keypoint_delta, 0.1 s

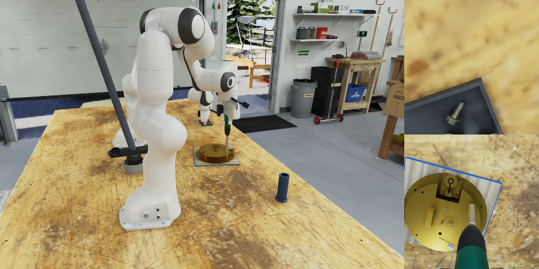R 127 437 1298, 3 100 1, 31 0 -95, 30. L 25 637 1841, 0 100 0, -14 0 -99, 11. Camera 654, 0 37 93, 100 0 0

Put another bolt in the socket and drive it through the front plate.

R500508499508499473490499527 L499500499502500512499500490
